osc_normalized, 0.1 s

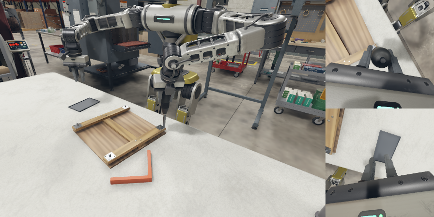R 409 -311 172, 0 0 -100, 58 -82 0, 24. L 321 170 175, -30 -30 -91, -71 71 0, 36. Base. Camera 857 522 481, -73 -49 -48, -58 82 4

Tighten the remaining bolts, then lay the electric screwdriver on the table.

[0.000, 0.000, 0.000, 0.000, 0.000, 0.000, 0.57, 0.000, 0.000, 0.000, 0.000, 0.000, 0.000, 0.55, 0.000, 0.000, 0.000]
